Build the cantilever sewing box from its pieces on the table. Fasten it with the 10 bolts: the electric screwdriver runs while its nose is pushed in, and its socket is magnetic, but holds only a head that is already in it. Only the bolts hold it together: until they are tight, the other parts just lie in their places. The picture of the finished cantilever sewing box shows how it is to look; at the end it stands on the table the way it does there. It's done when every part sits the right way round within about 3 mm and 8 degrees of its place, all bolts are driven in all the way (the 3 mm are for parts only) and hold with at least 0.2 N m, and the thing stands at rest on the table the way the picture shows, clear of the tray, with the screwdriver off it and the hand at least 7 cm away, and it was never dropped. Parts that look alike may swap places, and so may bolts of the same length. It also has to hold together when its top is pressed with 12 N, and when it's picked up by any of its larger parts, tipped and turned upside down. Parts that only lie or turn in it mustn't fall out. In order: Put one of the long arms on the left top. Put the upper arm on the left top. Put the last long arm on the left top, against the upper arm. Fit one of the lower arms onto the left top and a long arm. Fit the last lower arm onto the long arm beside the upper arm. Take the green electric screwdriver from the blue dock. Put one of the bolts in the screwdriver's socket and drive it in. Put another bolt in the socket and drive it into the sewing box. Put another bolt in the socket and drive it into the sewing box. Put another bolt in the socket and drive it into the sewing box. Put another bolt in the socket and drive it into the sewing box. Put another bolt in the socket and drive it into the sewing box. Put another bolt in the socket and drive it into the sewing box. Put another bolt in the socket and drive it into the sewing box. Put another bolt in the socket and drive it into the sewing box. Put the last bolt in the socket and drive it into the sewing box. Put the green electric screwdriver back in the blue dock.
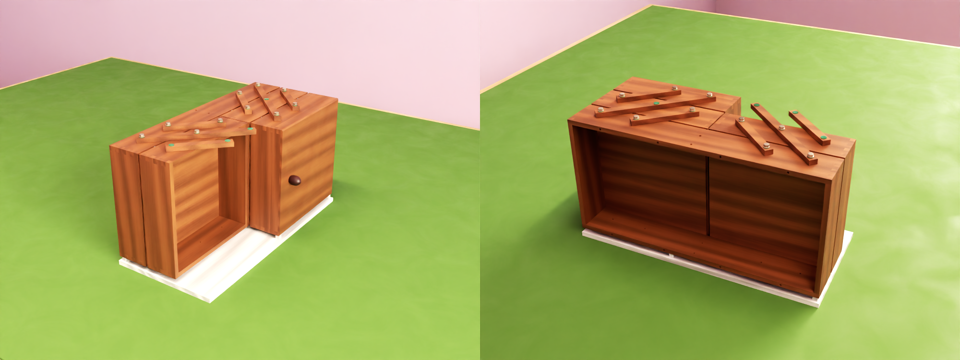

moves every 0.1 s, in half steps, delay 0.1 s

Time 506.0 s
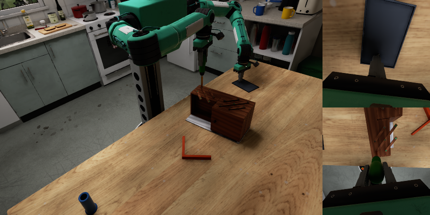C538 R542622481500600499440500420034e480568411 L619697552500600499414500450000e617602637

R496506500
hold
hold
hold
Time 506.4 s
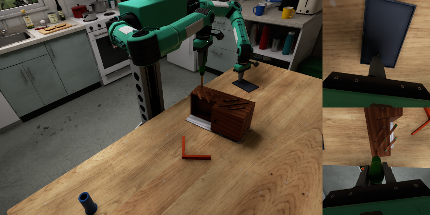C538 R542622481501600499440500420034e480568411 L619697552500600500414500450000e617602637

R497506502
hold
R497506499
hold
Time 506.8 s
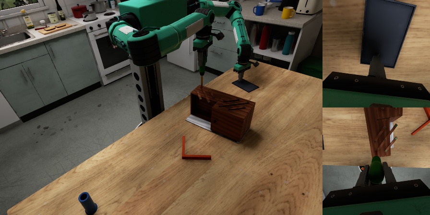C538 R542622481501600499440500420034e480568411 L619697552500600500414500450000e617602637

hold
R496506500
hold
hold
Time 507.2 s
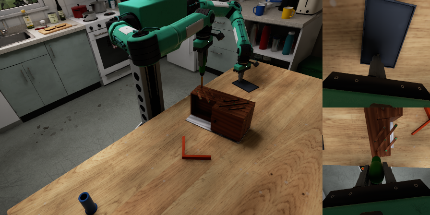C538 R542623481500600500440500420034e480569411 L619697552500600500414500450000e617602637

hold
R497504502
hold
hold
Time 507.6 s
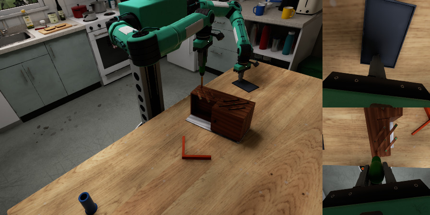C538 R542623481501600500440500420034e480569411 L619697552500600500414500450000e617602637

hold
hold
hold
hold
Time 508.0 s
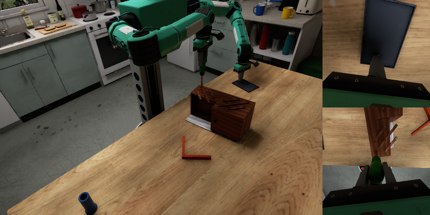C538 R542623481500600499440500420034e480569411 L619697552500600500414500450000e617602637

hold
hold
hold
hold
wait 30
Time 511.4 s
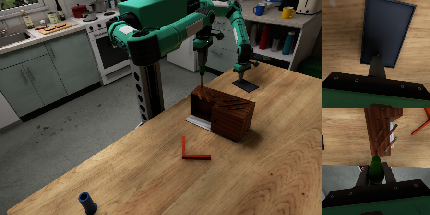C538 R542623481500600499440500420034e480569411 L619697552500600500414500450000e617602637

hold
hold
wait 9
R496488500 L497496499
R497446499 L498486501
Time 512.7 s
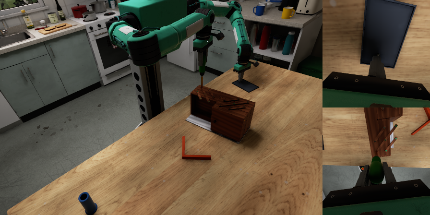C538 R542622481500600499440500420034e480569411 L619697552500600500414500450000e617602637

R497420499 L500474500500500500514
R496432500 L502462495500500500510
R497466502 L503460489
R497488499 L504470491
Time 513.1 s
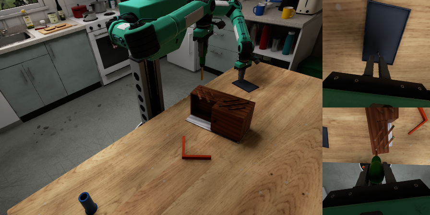C538 R542610481500600500440500420034e479562412 L620692552500600499414500450010e617600637

L502482492
hold
hold
R497496502 L497498502
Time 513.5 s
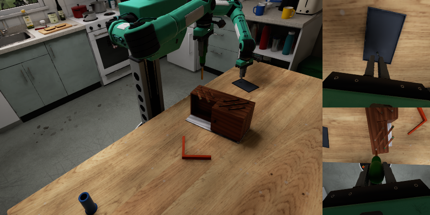C538 R542609481500600500440500420034e479561412 L621689550500600500414500450010e618600637

hold
hold
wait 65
R503498498500498500500 L496500500500494500500
R512498498500494500500 L496504500500486500500
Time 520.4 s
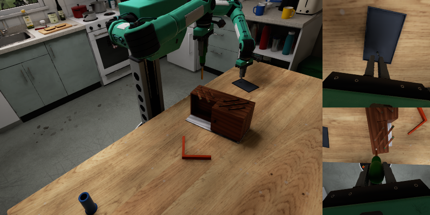C538 R542609481500600500440500420034e480561412 L621689550500600500414500450010e618599637

R531496494500488500500 L494508501502478499500
R547494490499482498500e525500511 L491512500502470499500
R566494483499474498500 L491514500500466500500
R579494478502468499500 L491514500499466498500
